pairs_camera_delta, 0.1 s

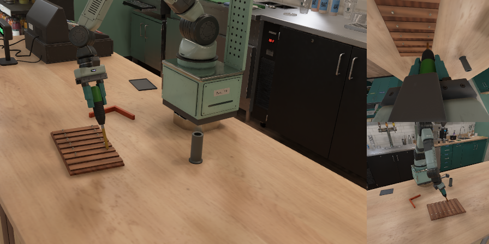R -291 -64 1477, 20 97 11, 76 -22 60, 36. Camera 736, 6 -91 -41

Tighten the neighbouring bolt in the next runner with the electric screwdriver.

position x=-7 y=-6 z=+6 rotation rx=-2.3 ry=+0.8 rz=-2.0 grip=-10
